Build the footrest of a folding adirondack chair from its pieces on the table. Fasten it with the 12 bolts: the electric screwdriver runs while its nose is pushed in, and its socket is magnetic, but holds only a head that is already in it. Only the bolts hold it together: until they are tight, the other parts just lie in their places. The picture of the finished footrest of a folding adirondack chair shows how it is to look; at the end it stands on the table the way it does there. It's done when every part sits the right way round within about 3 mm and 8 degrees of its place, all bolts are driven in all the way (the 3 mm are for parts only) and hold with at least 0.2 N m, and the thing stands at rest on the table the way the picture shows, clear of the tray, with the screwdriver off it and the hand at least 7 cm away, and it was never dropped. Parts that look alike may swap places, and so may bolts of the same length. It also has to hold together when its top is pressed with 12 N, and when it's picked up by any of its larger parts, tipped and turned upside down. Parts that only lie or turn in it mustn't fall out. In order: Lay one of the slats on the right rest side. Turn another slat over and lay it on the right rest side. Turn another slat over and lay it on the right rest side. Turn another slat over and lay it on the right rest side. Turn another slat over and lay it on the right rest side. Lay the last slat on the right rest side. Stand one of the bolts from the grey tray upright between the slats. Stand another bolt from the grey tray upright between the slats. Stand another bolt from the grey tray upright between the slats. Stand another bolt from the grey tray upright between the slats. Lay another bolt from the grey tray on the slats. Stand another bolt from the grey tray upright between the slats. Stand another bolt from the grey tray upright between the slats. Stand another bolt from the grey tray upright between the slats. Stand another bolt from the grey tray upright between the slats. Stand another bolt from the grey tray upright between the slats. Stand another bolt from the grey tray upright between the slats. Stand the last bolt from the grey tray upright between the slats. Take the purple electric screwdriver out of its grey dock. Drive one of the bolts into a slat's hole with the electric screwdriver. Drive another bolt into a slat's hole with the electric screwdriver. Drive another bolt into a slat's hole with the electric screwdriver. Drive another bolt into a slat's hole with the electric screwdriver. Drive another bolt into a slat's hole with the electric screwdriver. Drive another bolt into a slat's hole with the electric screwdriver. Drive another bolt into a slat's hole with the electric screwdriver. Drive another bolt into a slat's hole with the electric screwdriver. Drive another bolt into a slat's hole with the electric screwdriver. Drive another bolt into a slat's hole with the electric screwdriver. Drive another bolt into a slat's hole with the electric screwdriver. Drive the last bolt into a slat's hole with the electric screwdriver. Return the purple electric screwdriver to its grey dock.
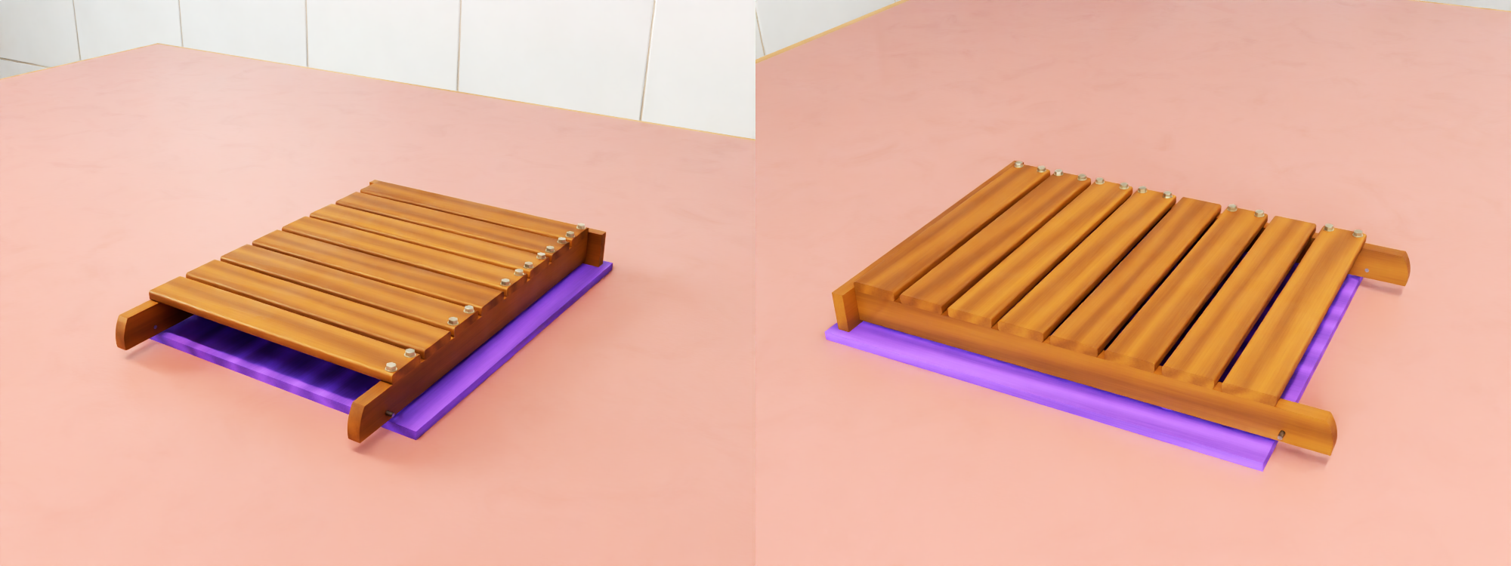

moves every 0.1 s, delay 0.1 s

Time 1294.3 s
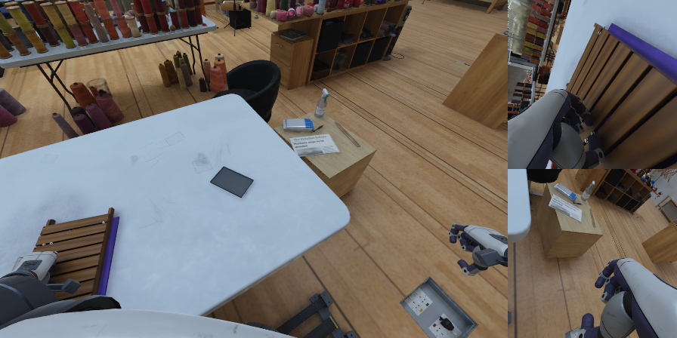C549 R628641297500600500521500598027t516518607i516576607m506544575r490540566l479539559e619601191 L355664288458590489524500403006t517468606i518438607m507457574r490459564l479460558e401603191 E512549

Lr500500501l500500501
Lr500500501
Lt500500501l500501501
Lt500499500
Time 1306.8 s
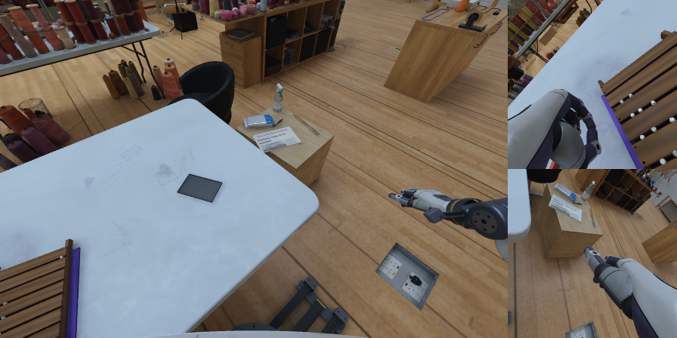C549 R610641322499600500500500600000t564596580i523580605m505584611r487578606l469568591e624601217 L316654260500600500543500410000t518459606i520448607m507455562r490457556l478458551e388597186 E500549

R474496500499497511500 L518484515505503501500
R460495500498496516500 L526476522507506502500e514512496
R451494500498495520500 L532471527508507502500e517518499
R447494500497494522500 L535469530509507502500
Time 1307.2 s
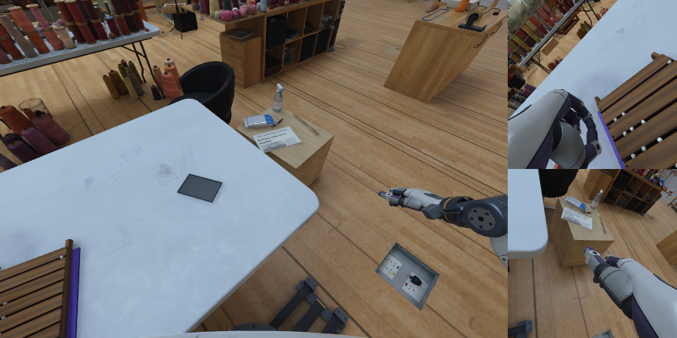C549 R596639322480598497495502600000t564596580i523580605m505584611r487578606l469568591e623603219 L325645268498600509537509408000t518459606i520448607m507455562r490457556l478458551e393601185 E500549

R448494501497494523500 L535469531510507502500
R447494501497494523500 L535469531510507502500
R446494501498494523500 L536468531510507501500
R444494501498494523500 L537468530510507501500
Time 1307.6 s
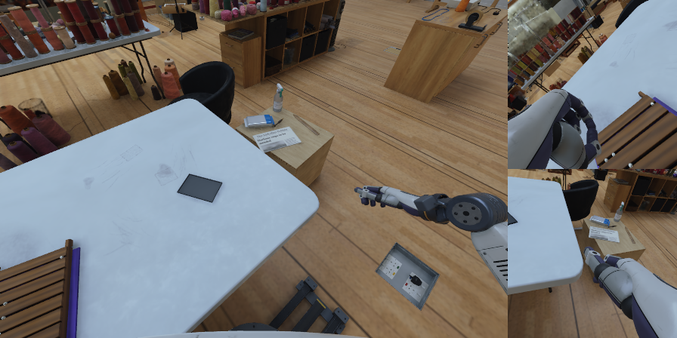C549 R574636322452587490485503599000t564596580i523580605m505584611r487578606l469568591e619609224 L339633281496598522528522407000t518459606i520448607m507455562r490457556l478458551e396605184 E500549

R444494502498494523500 L537468530510507502500
R445495502497494523500 L536468531510508502500
R445494502497494523500 L536468532510508502500
R446494503497494523500 L535469532510507501500
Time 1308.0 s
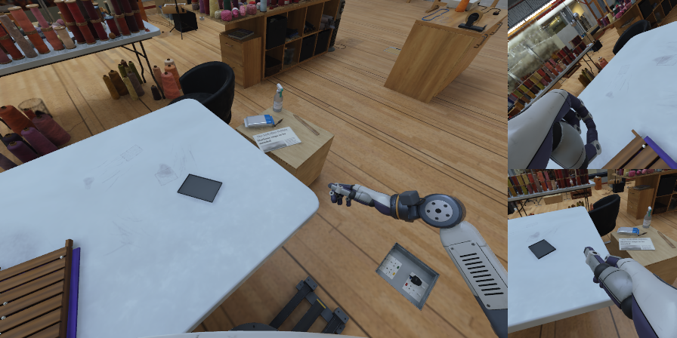C549 R553633322431571484478501597000t564596580i523580605m505584611r487578606l469568591e614616228 L352621292496594533519534408000t518459606i520448607m507455562r490457556l478458551e397606185 E500549

R446493503498495523500e465527513 L535470532510507502500
R446495503498495522500 L535470531510507502500
R444495502498495522500 L535469530510508502500
R444495502497494522500 L534470529510507501500
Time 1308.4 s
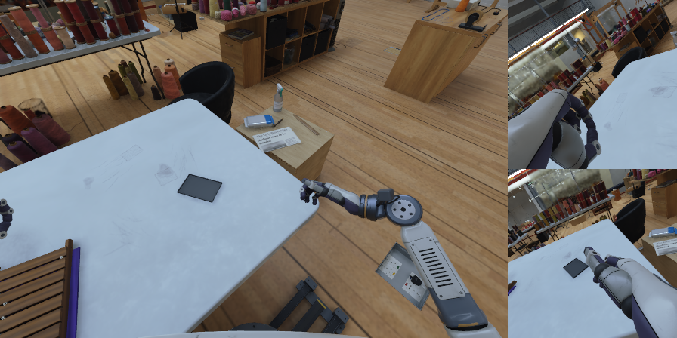C549 R528630323413543474470495595000t564596580i523580605m505584611r487578606l469568591e597628234 L368607306498588547508547412000t518459606i520448607m507455562r490457556l478458551e395610191 E500549

R443494501497494523500 L529474526509506501500
R443493500497494523500 L523480520507505501500
R443493501498495522500 L516487514504503501500
R442493502498495522500e454512512 L511490509503502501500
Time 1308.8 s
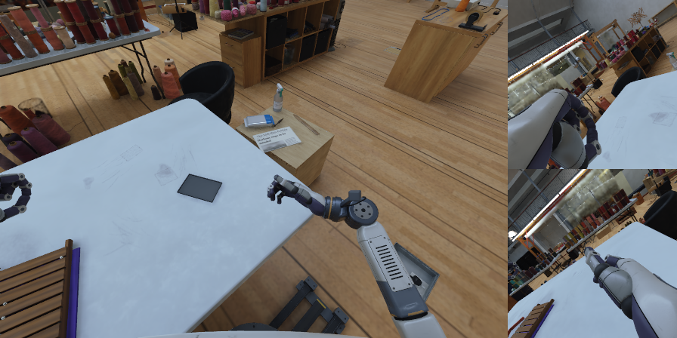C549 R506626323407514466464489593000t564596580i523580605m505584611r487578606l469568591e579635238 L377599314500583555501555417000t518459606i520448607m507455562r490457556l478458551e392611197 E500549

R442494502498495522500e465507517 L507494506
R446496502497494521500e476502520 L504497504502501500500
R455497501498495517500e481501519
R464498501498497514500e482500515
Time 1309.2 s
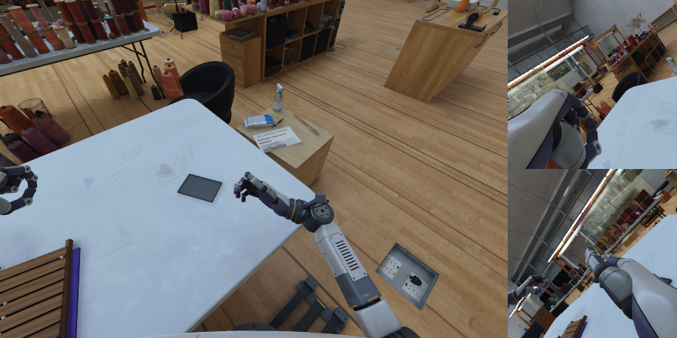C549 R487623323410489459461482590000t564596580i523580605m505584611r487578606l469568591e569637244 L380597316500582557500557418000t518459606i520448607m507455562r490457556l478458551e391612199 E500549

R474499500499498510500
R483499500499499507500
R490499500499499504500e492500504
R495499501
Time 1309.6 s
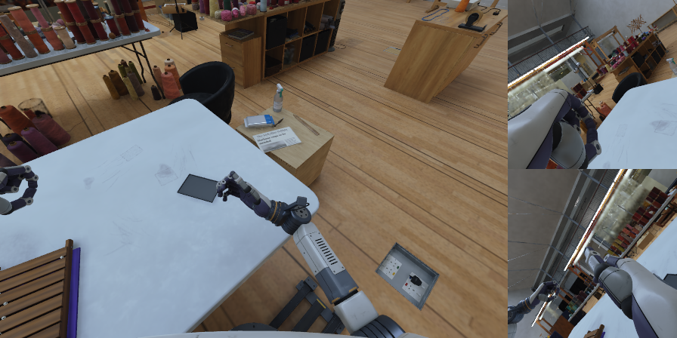C549 R477622323413476457461478590000t564596580i523580605m505584611r487578606l469568591e562638248 L380597316500582557500557418000t518459606i520448607m507455562r490457556l478458551e392612199 E500549

R498500501e503499504
hold
R500500500500500500500
hold
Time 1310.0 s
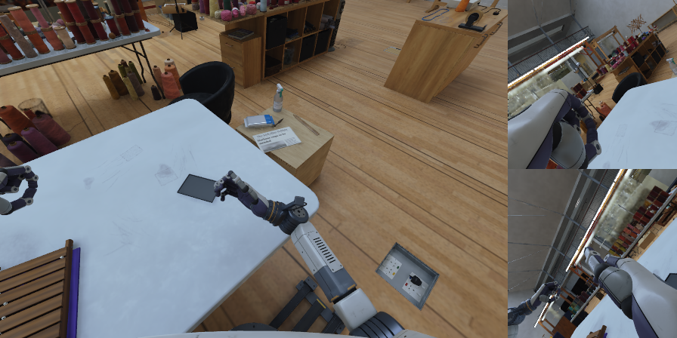C549 R476622324413475456461478589000t564596580i523580605m505584611r487578606l469568591e562637250 L379597316500582557500557418000t518459606i520448607m507455562r490457556l478458551e391612199 E500549

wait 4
R500501499
B499501501
B496504503
L500500499 B492508506
R499499499 B489513508
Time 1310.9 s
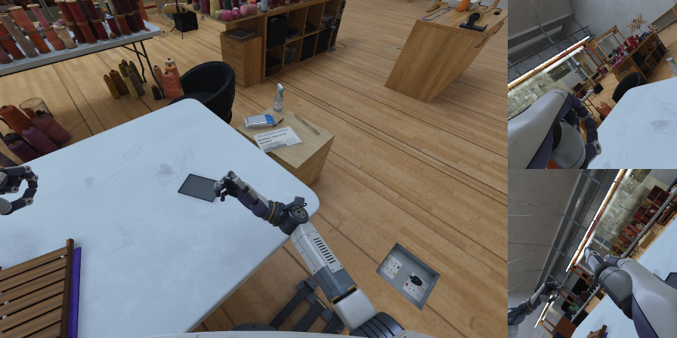C550 R476622323413475456461478590000t564596580i523580605m505584611r487578606l469568591e562637249 L379597316500582557500557418000t518459606i520448607m507455562r490457556l478458551e391612198 E500549

B486517511
B482521514
B479525517
B476529519
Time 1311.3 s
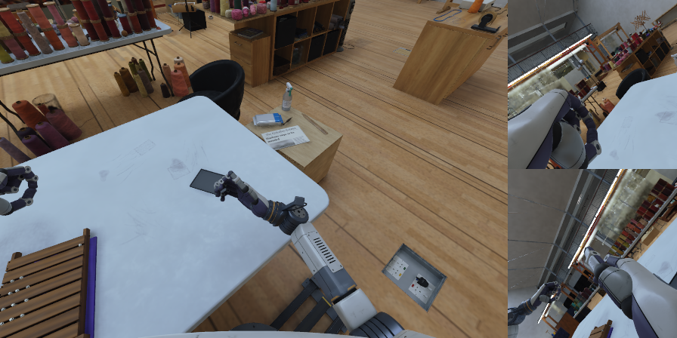C550 R476622323413475456461478589000t564596580i523580605m505584611r487578606l469568591e560637248 L380597316500582557500557418000t518459606i520448607m507455562r490457556l478458551e390612196 E500549

B474532521
B472537523
B470540525
B468544528
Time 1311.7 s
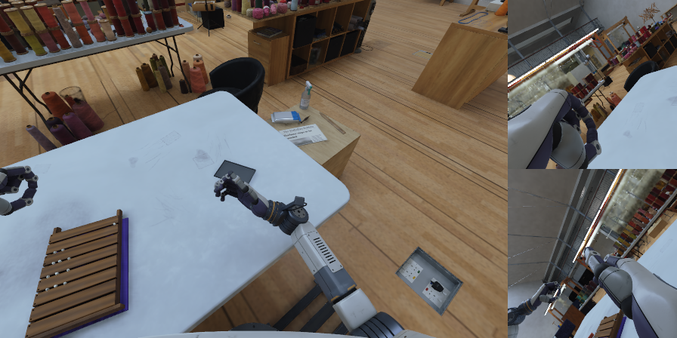C549 R476622323413475456461478589000t564596580i523580605m505584611r487578606l469568591e559637248 L379597316500582557500557418000t518459606i520448607m507455562r490457556l478458551e389612196 E500549

B467549530
B465552531
B464556532
B465559533
